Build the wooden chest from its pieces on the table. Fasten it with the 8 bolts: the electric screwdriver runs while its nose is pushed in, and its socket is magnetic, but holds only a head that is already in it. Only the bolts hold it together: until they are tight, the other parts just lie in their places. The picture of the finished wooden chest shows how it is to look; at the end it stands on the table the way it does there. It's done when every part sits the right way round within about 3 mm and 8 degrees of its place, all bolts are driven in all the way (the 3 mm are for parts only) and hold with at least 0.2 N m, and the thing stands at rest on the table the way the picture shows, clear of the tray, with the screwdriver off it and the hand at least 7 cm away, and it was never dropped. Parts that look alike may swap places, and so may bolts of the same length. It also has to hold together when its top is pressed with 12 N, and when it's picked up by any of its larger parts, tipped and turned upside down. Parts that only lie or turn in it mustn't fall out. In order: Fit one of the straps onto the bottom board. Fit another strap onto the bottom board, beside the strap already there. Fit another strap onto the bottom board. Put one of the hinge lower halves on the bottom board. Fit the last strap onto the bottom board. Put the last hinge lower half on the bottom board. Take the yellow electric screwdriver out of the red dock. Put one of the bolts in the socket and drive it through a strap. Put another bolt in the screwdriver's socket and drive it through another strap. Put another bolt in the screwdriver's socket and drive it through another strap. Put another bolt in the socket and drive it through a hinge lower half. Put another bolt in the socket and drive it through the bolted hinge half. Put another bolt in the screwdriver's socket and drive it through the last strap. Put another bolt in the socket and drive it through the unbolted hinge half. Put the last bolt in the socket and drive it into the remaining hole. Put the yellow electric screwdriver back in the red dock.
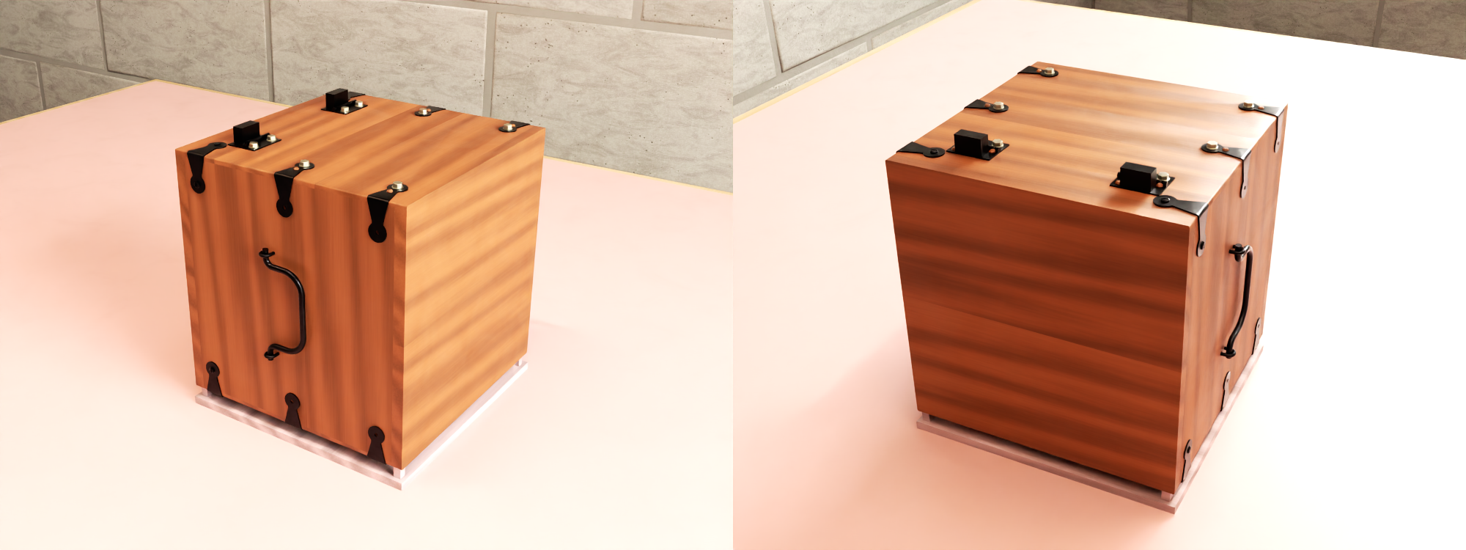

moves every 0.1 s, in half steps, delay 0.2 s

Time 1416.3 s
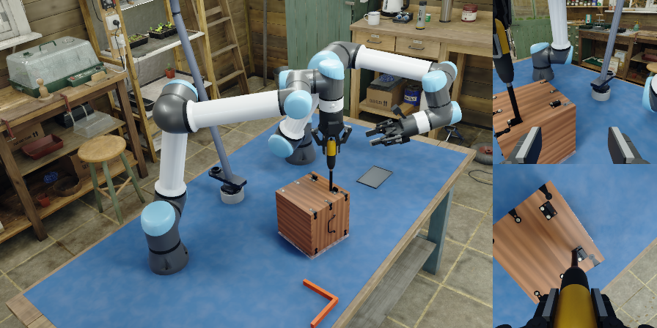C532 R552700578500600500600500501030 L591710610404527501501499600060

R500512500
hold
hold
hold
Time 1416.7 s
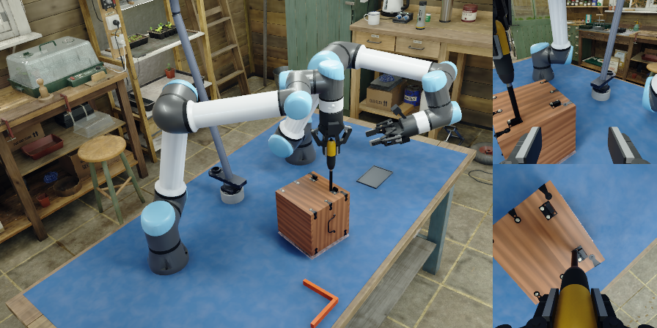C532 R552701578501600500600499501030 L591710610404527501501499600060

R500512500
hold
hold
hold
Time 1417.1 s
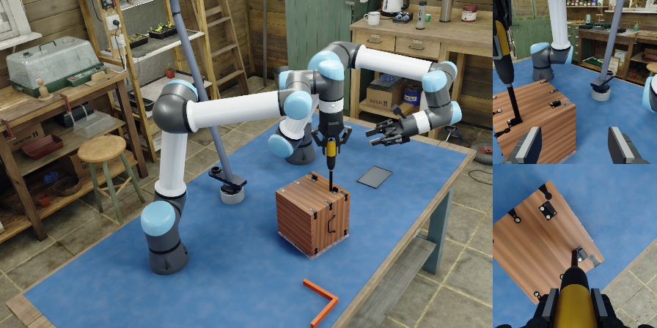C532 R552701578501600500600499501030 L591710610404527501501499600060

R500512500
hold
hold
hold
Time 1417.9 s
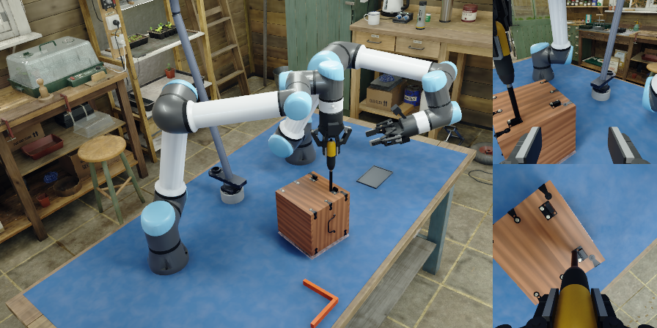C532 R552701578501600500600499501030 L591710610404527501501499600060

hold
R500512500
hold
hold
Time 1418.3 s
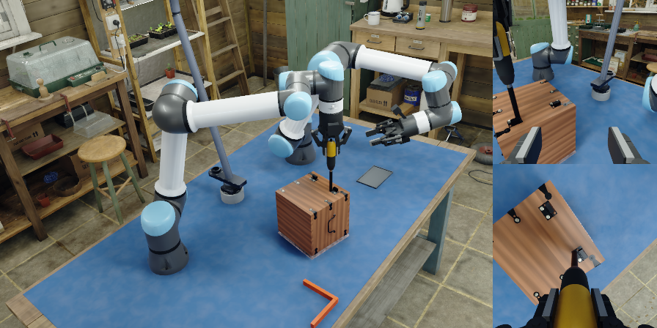C532 R552701578501600500600499501030 L591710610404527501501499600060

hold
hold
hold
hold
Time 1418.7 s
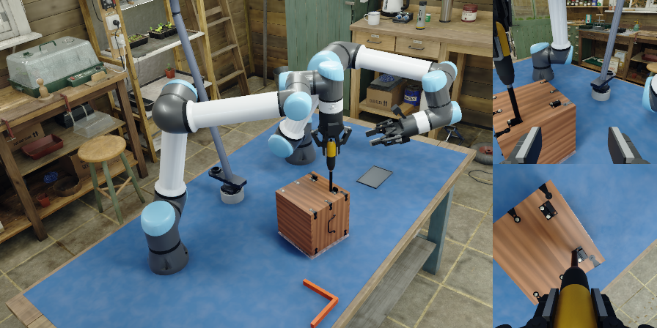C532 R552701578501600500600499502030 L591710610404527501501499600060

R500514500
hold
hold
hold
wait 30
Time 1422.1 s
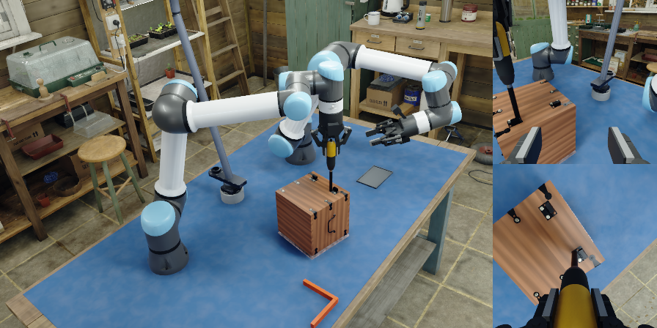C532 R552701578501600500600499501030 L591710610404527501501499600060

hold
hold
hold
hold
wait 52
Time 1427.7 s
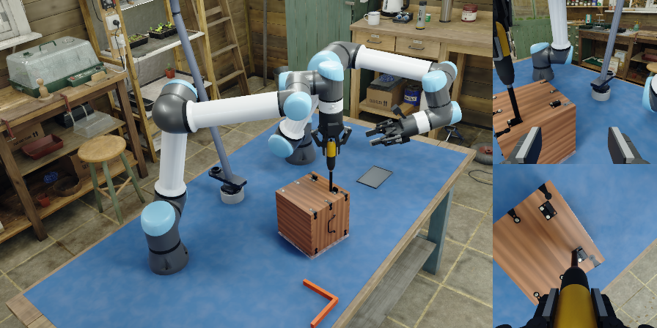C532 R552701578501600500600499501030 L591710610404527501501499600060

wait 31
R500510500
R500502500
R500494500
R500490500
R497484500
R495472496500502500500
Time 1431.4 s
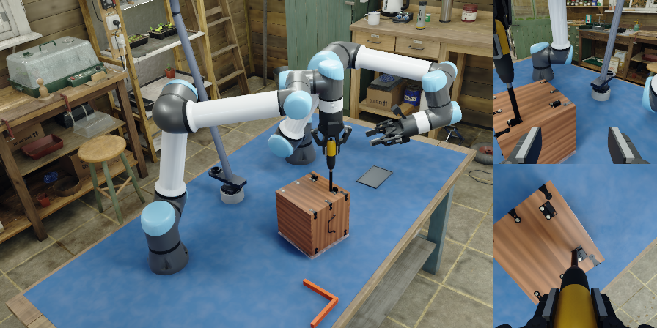C532 R552700578501600500600499501030 L591710610404527501501499600060

R486466485500506500500
R472470471500510500500
R456476453500516500500
R440488435500522500500
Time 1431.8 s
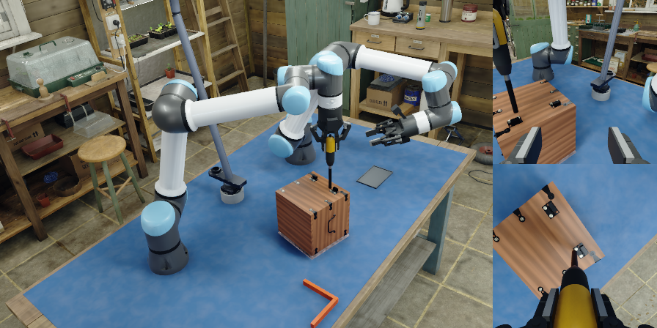C532 R550696577500600500600500499030 L591710610404527501501499600060

R428496426500526500500
R423498423498528501500
R425500422498528501500
R425500422498528501500
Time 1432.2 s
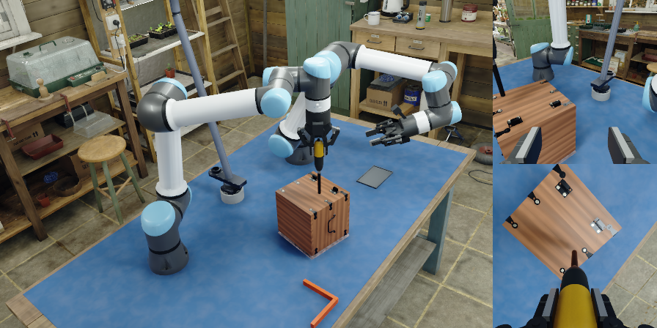C532 R538693564501600500599499484030 L592710610404527501501499600060

R426502423498528501500
R425502422498528501500
R424502420498528501500
R424502420498528501500
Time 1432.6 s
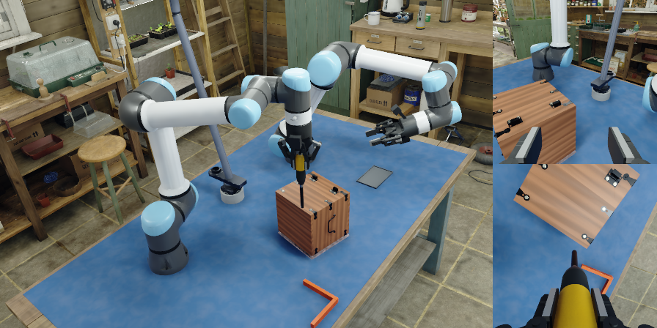C532 R522693547501600500593499463030 L591710610404527501501499600060

R425502419498528501500
R426502420500528503500
R424504420500528503500
R424504420498528501500
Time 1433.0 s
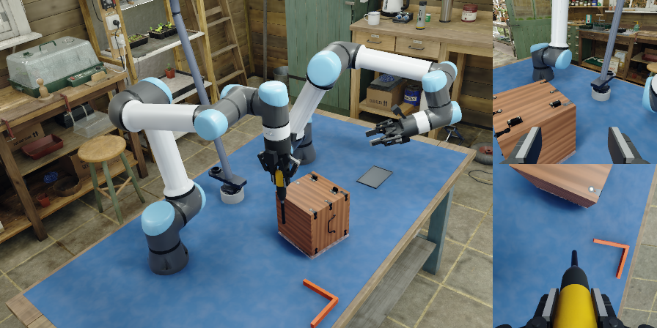C532 R505694530501600500583499445030 L592710610404527501501499600060

R426504420498528501500
R425506422498528501500
R425508422498528501500
R425508422498528501500
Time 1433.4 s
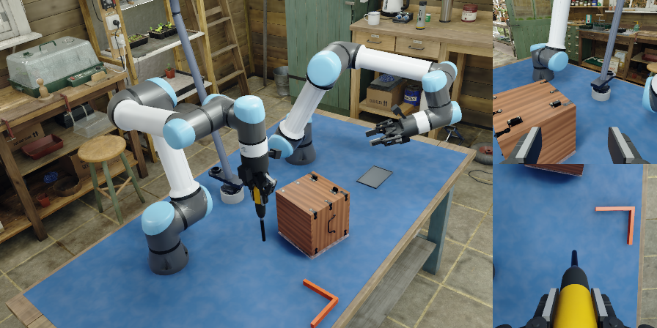C532 R489696513501600500570500428030 L592710610404527501501499600060

R426510420500526503500
R425512419500528503500
R425514419497528502500
R424516420498528501500
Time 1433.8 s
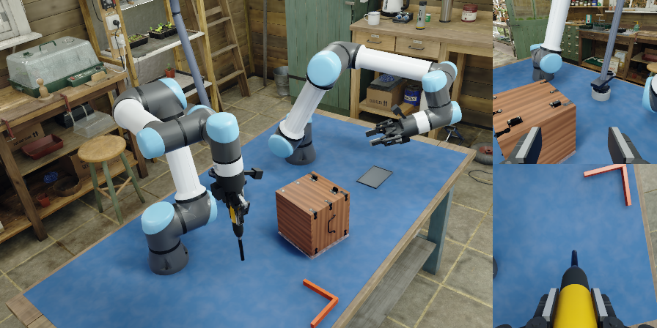C532 R472698496501600500553500415030 L592710610404527501501499600060

R426516423500528503500
R426518420500528503500
R426522420498528501500
R428528422498528501500
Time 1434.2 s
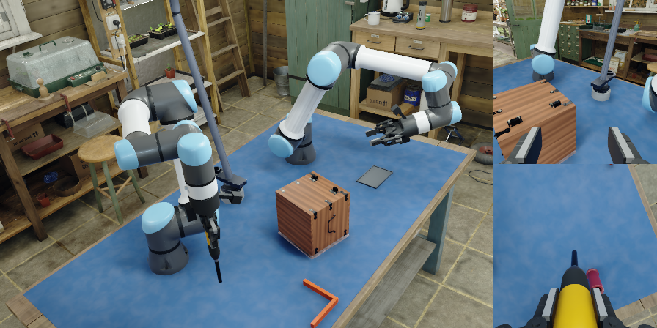C532 R456702479501600500534500406030 L592710610404527501501499600060

R431534427498526501500
R438540432498524501500
R449542443498522501500
R462542461498516501500
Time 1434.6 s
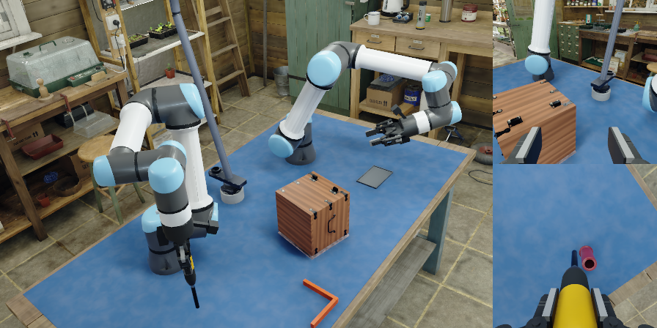C532 R441708463501600500514500401030 L591710610404527501501499600060

R477534477498508501500
R491522489
R499510496
hold
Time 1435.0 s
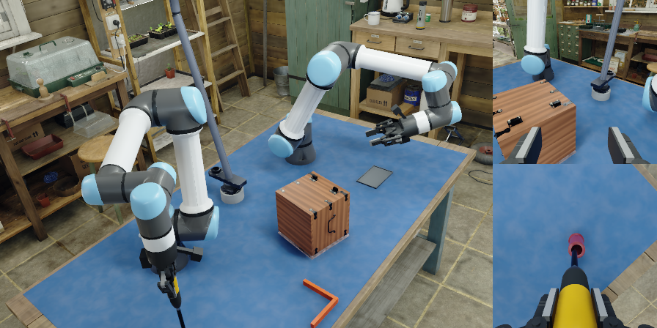C532 R432717454501600500502500400030 L592710610404527501501499600060

hold
R500500500
hold
R500500500500502500500
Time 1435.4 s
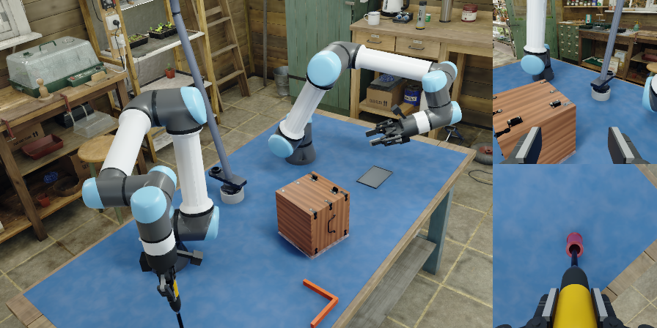C532 R432718453500600499502499400030 L591710610404527501501499600060

hold
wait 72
R500500500
R500506500
R500518500
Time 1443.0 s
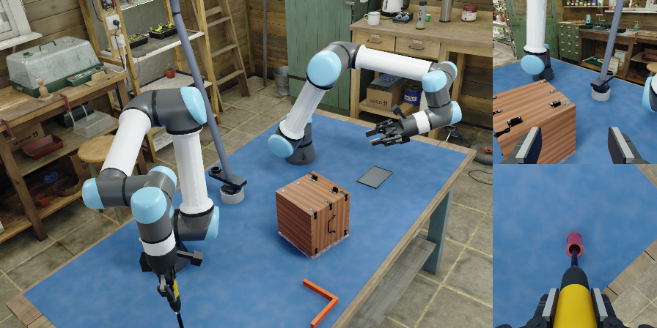C532 R432718453500600500501500400030 L592710610404527501501499600060

R500532500
R500542500
R500550497
R500556497
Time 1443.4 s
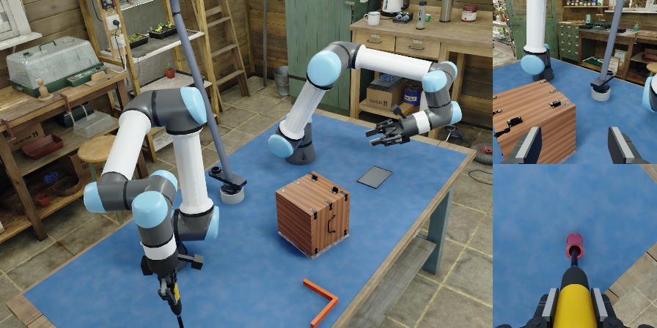C532 R432722453500600500501500400030 L592710610404527501501499600060

R500558500
R500556503
R501552502
R500546500
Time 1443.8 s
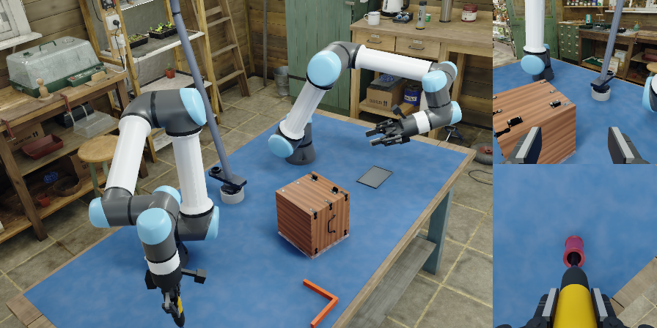C532 R432735453500600500501500400030 L591710610404527501501499600060

R500538500
R498528501
R500520500
R500512500
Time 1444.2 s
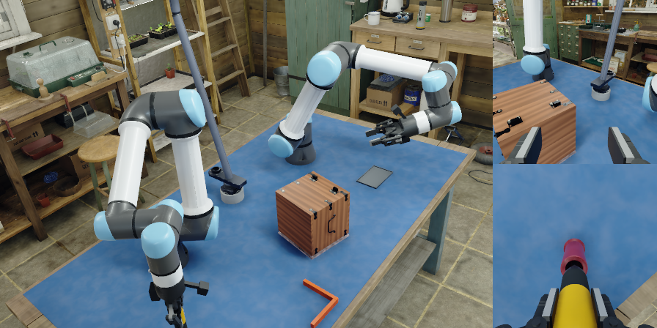C532 R432745453500600500501500400030 L591710610404527501501499600060

hold
hold
hold
hold
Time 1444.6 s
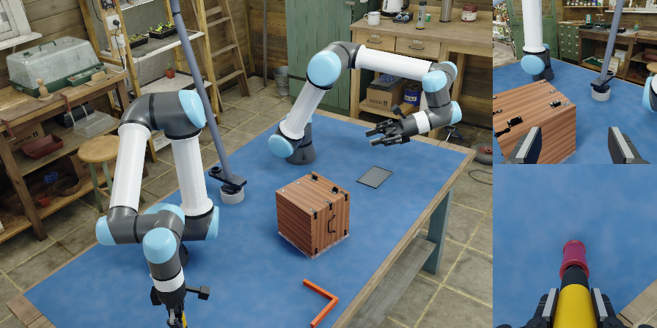C532 R432748453500600499501499400030 L592710610404527501501499600060

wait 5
R500502500
R500504500
R500504500
R502502499
R502504499
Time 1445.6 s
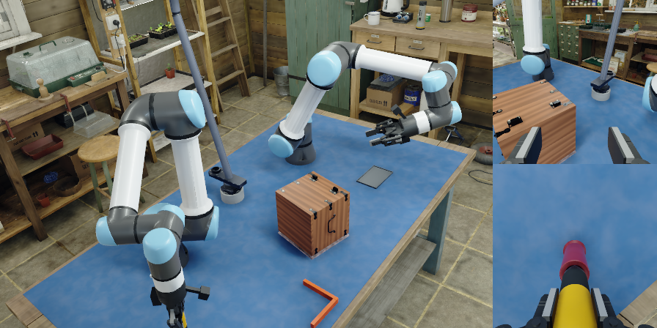C532 R432749453500600500501500400030 L592710610404527501501499600060

R500504500
R500498500
hold
hold
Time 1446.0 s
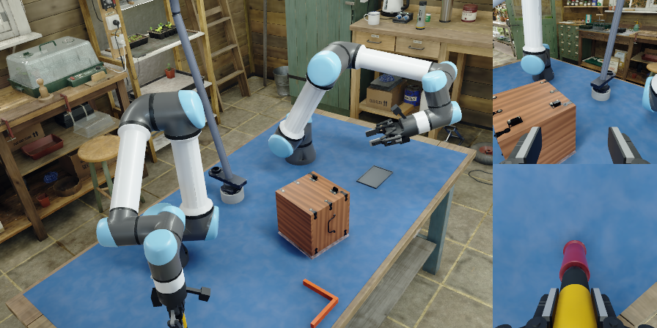C532 R432750453500600500501500400030 L591710610404527501501499600060

hold
hold
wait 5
R500500500500500500531
hold
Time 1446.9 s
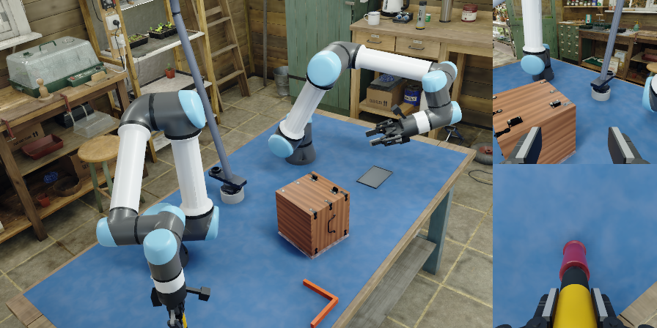C532 R432750453500600500501500400030 L592710610404527501501499600060

hold
hold
R500500500
hold
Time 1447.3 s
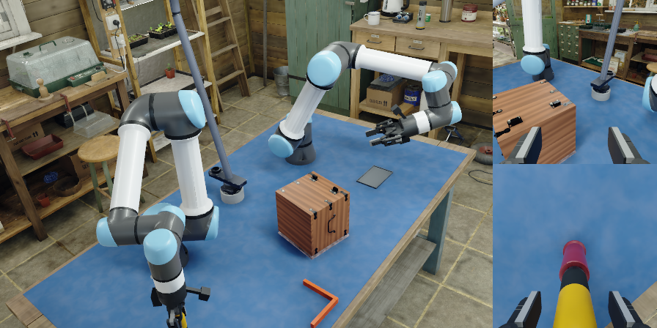C532 R432750453500600500501500400061 L591710610404527501501499600060

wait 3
R500494500
R500488500
R500476500
R500466500
R500450500
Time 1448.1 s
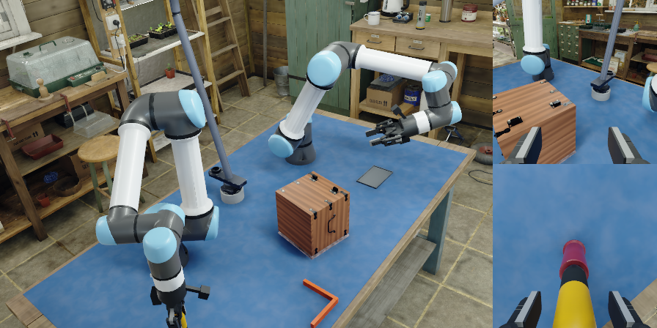C532 R432748453500600500501500400061 L591710610404527501501499600060

R500440500
R500432500
R499428498
R499432498
